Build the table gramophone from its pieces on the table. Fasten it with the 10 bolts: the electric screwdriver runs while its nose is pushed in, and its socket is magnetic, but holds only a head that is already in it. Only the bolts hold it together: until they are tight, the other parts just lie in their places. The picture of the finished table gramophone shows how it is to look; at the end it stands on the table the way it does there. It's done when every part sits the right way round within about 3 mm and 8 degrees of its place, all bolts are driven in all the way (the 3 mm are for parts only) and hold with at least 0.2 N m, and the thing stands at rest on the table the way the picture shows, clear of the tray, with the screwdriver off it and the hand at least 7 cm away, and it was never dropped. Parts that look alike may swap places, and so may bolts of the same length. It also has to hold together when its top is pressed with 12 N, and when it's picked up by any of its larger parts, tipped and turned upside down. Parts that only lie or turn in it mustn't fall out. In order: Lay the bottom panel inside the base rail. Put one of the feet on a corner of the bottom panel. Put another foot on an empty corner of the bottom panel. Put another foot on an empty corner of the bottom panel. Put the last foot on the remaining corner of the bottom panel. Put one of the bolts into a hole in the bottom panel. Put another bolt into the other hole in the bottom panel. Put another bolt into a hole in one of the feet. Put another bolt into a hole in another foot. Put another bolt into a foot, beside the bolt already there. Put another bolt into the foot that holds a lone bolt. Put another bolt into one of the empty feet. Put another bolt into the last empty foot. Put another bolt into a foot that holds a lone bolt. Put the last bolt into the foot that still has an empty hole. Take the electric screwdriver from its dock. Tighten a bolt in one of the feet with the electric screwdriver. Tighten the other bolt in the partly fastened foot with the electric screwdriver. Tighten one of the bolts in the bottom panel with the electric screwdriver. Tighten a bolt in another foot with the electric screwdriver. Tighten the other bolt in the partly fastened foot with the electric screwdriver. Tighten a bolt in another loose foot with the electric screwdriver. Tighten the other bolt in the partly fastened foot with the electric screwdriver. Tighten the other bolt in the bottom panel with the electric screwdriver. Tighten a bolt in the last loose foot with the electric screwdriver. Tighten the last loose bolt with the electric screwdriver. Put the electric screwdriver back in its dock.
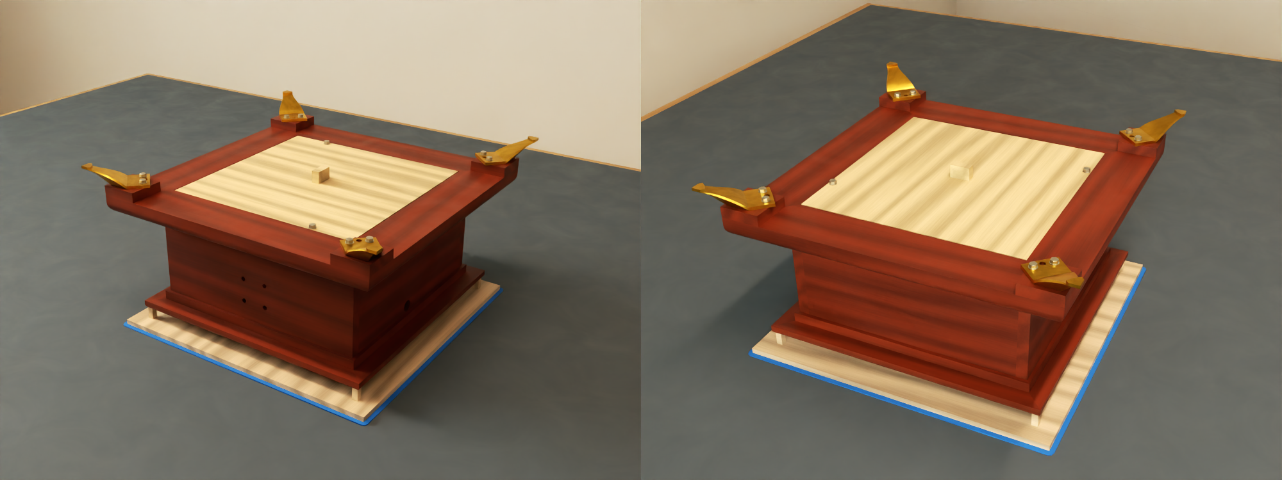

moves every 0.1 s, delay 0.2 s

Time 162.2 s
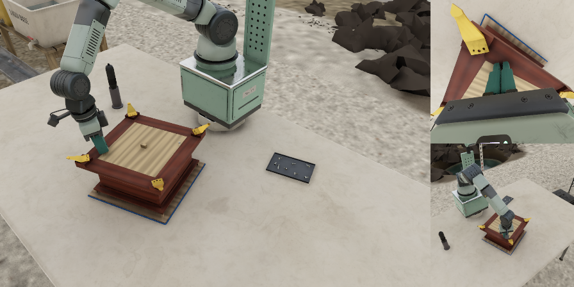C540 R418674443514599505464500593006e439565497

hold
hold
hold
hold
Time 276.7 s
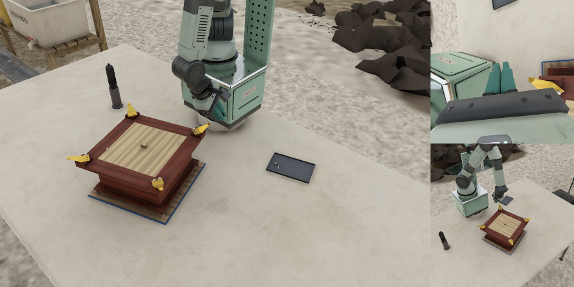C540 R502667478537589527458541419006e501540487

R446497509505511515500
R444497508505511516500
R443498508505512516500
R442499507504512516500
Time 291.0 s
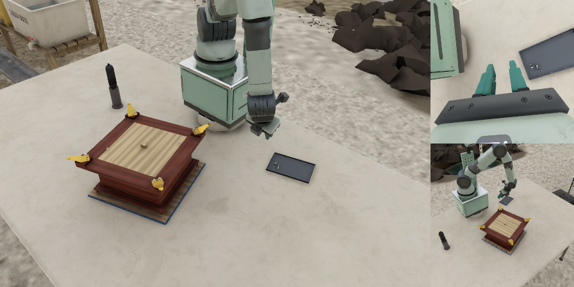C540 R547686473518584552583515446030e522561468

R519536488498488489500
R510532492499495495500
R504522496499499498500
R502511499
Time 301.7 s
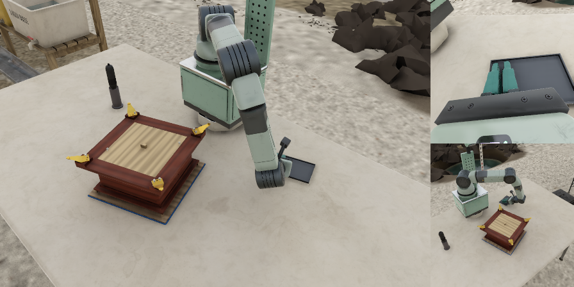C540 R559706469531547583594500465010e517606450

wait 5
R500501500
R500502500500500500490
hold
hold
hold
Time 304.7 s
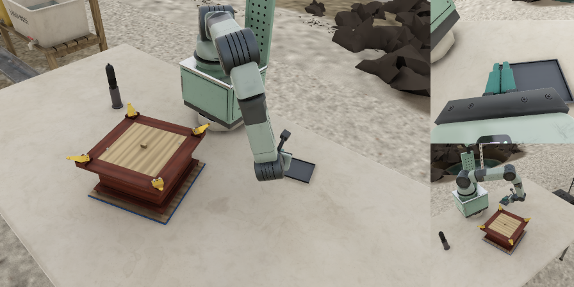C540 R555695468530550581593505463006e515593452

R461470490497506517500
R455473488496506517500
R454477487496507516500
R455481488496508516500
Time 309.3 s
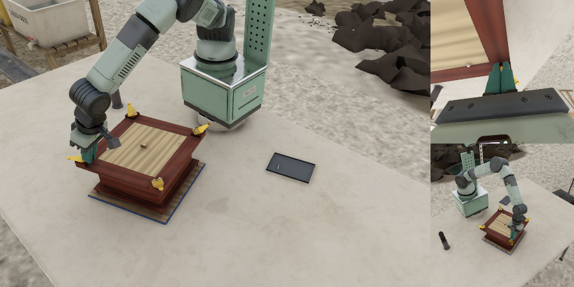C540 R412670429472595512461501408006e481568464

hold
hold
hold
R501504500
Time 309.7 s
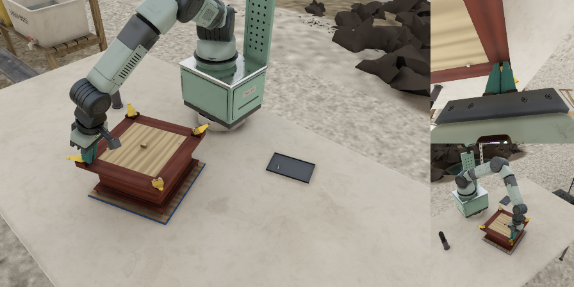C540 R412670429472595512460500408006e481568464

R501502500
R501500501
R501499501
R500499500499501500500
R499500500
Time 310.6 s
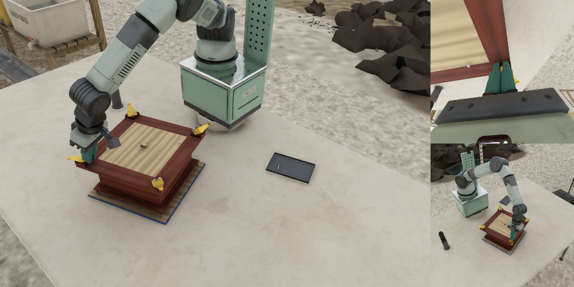C540 R412670429473595512460500408006e480568464

R502501500
hold
R502501501
R501500501
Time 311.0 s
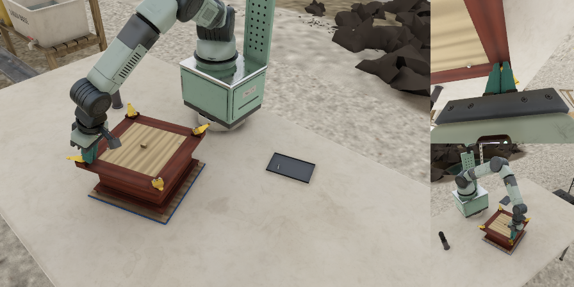C540 R412670429473595512460500408006e481568464

R500500501
R499500501
R499500500
R499501500
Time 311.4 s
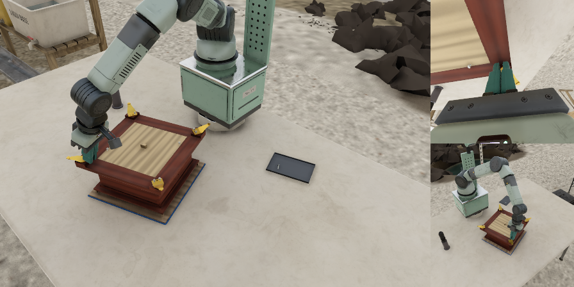C540 R412670429473595512460500408006e481568464

hold
R500502500
R500502500
hold
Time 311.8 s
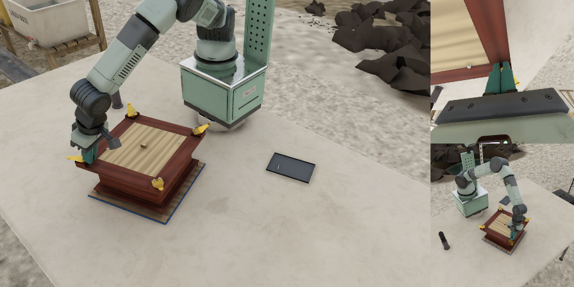C540 R412671429473595512460500408006e480568464

hold
hold
hold
hold
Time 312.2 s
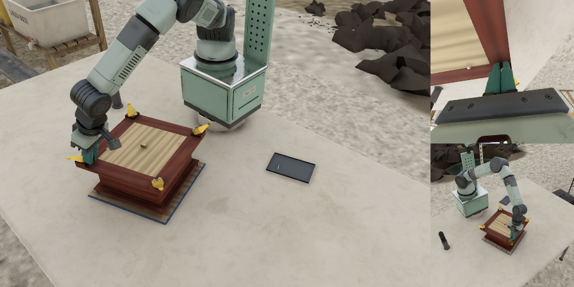C540 R412671429473595512460500408006e480569464

hold
hold
hold
hold
hold
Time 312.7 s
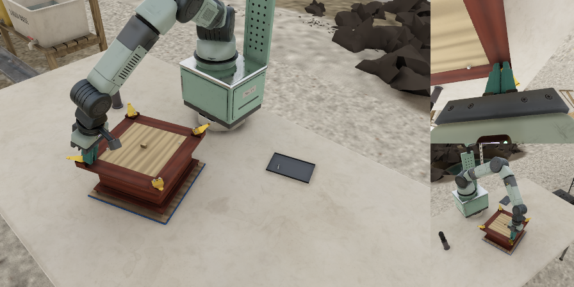C540 R412671429473595512460500408006e480569464

hold
hold
hold
hold
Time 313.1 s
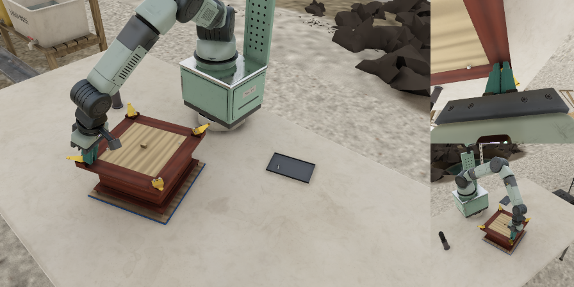C540 R412671429473595512460500408006e480569464

hold
hold
hold
hold
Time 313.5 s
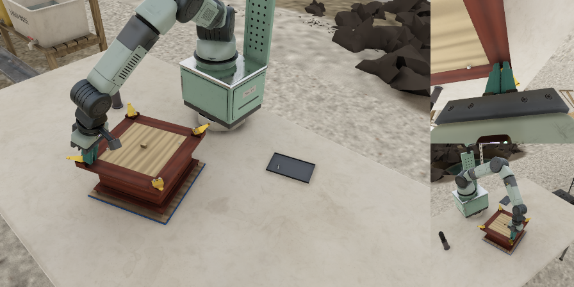C540 R412671429473595512460500408006e480569464

hold
hold
hold
hold
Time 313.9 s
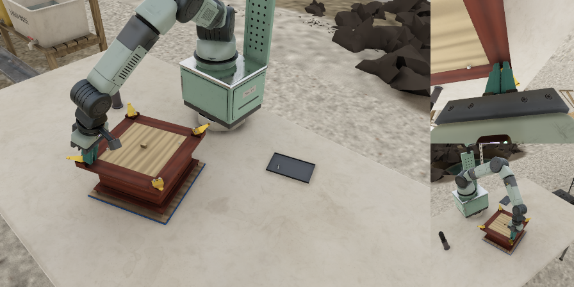C540 R412671429473595512460500408006e480569464

hold
hold
hold
hold
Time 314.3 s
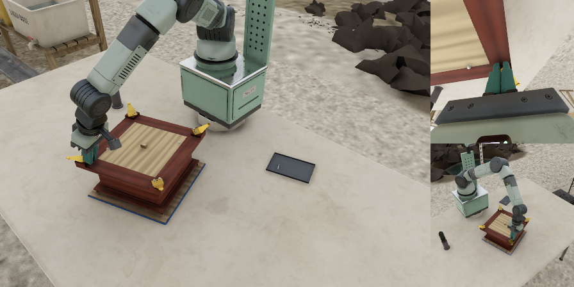C540 R412671429473595512460500408006e480569464

hold
hold
hold
hold
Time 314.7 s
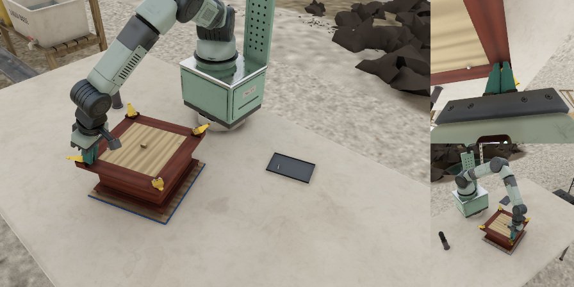C540 R412671429473595512460500408006e480569464

hold
hold
hold
hold
hold
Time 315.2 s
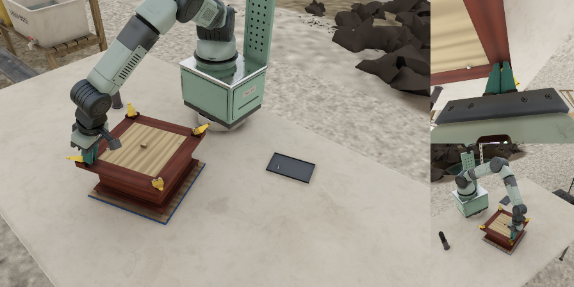C540 R412671429473595512460500408006e480569464

hold
hold
hold
hold
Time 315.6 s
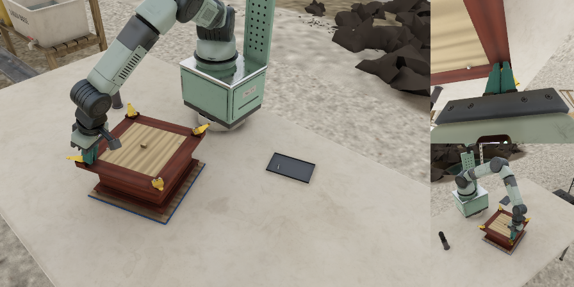C540 R412671429473595512460500408006e480569464

hold
hold
hold
hold
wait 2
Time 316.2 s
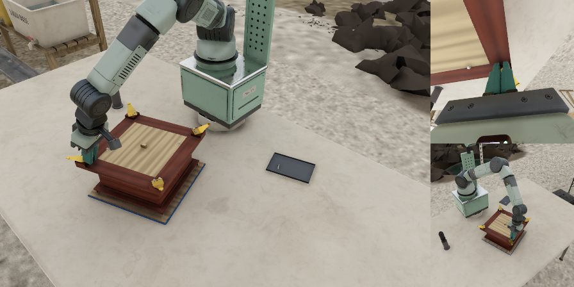C540 R412671429473595512460500408006e480569464

hold
hold
hold
hold
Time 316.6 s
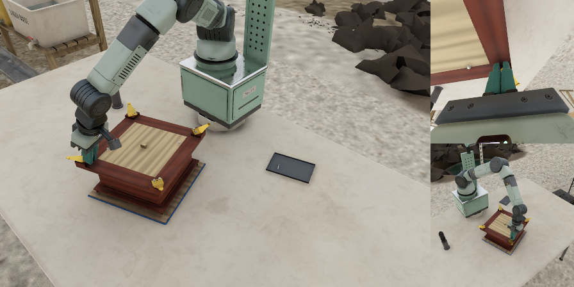C540 R412671429473595512460500408006e480569464

hold
hold
hold
R500500500500500500514
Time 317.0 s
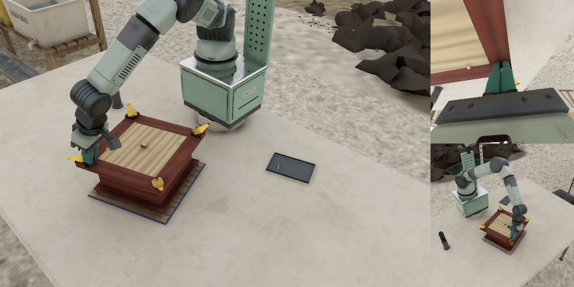C540 R412671429473595512460500408006e480569464

R500500500500500500505
hold
hold
hold
R500498500
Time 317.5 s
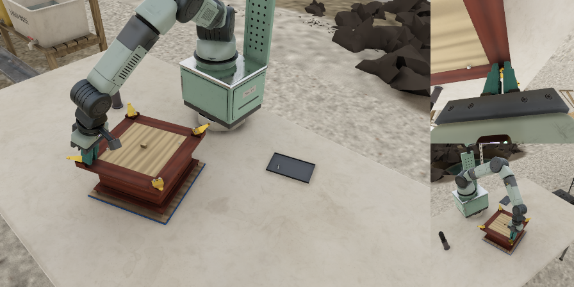C540 R412671429473595512460500408011e480569464

R500495500
R501491500
R507489502504495500519
R516489506512485499500
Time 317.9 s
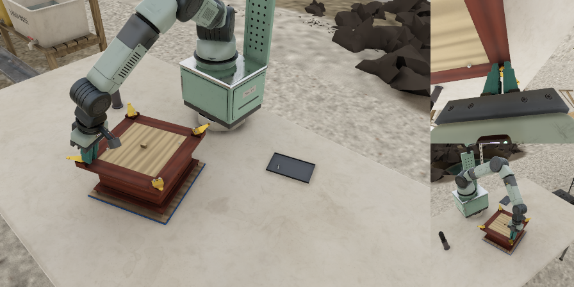C540 R412669429473595512460500408011e481567465

R523491509517477498500
R527492510519474498500e525496497
R529494511519474499500
R531495511520474499500
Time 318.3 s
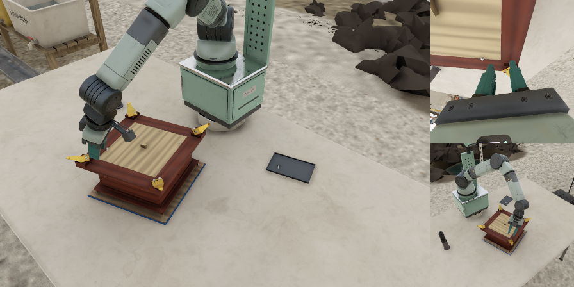C540 R421665433469592524489521403030e489565465

R531496511520475499500
R533497510519475500500
R534498509519475500500
R534498509519474500500
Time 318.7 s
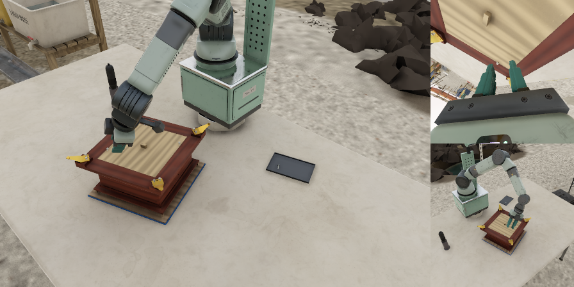C540 R435663438458584535525548416030e502563464

R533497510518475501500
R535497510518475501500
R535497510518475502500
R536498509518475502500
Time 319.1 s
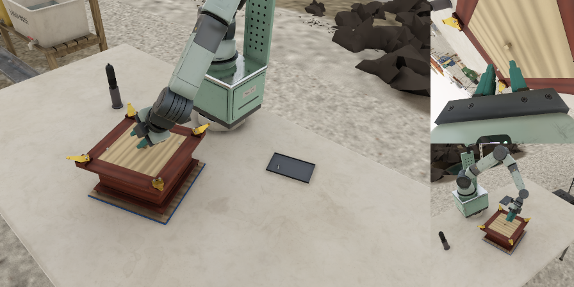C540 R449662442443573538551568447030e516561467

R536500508518475503500
R537501507518475503500
R538502507518475503500
R537502507517475504500
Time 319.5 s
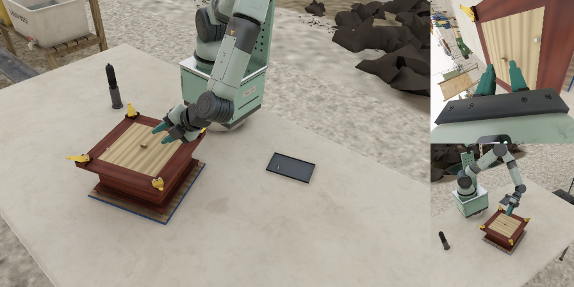C540 R465662445426561530561579490030e532561471

R537502507517474504500
R535502506516475505500
R536504506516475505500
R537505506516475505500
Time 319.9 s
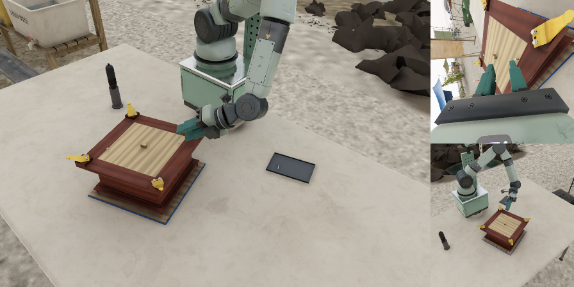C540 R481662448414550513551580532030e546562478

R538505505516475506500
R537505505515475507500
R538507505515474507500
R539509505515474507500
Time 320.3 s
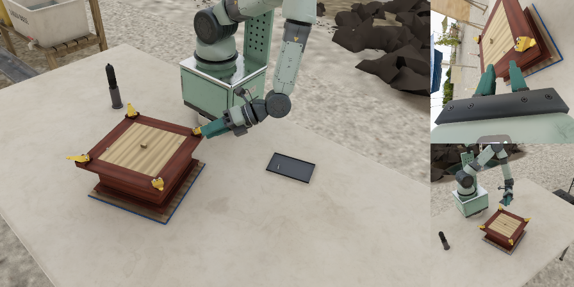C540 R497665451409541490525571566030e559565487

R538510505514475507500
R538512505514474507500
R538513505514473508500
R536514504514473508500e517510517
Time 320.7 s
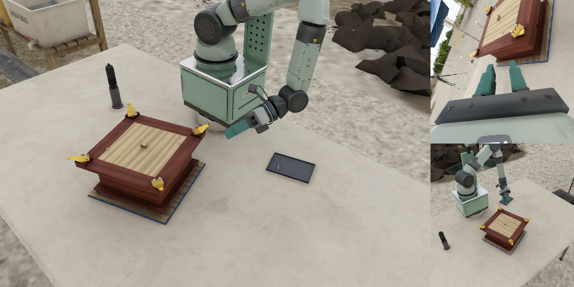C540 R514669453415537463488555582030e570569497

R536515504513473508500e508508505
R537515504512473508500e504508499
R537517505512472509500e506511500
R536520506512472509500e506514498
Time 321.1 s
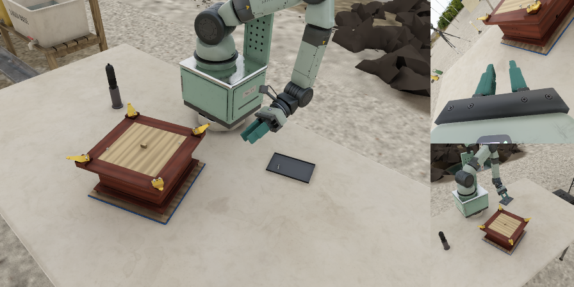C540 R530675455431536438448535578030e575573500

R536523505511472509500e506517495
R533525505510472509500e507519494
R530528505510472508500
R528531504510472508500e508524497
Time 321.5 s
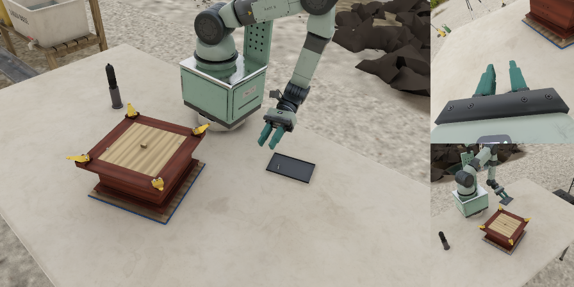C540 R546685458456540420416514553030e578580499

R523532503508478507500
R514531501504488504500
R508524500502494501500
R503513500e500512493
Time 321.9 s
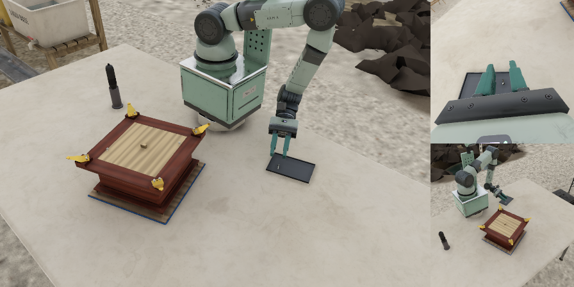C540 R555699459477546414403500526030e582592498

R500505501
hold
R500500500
hold
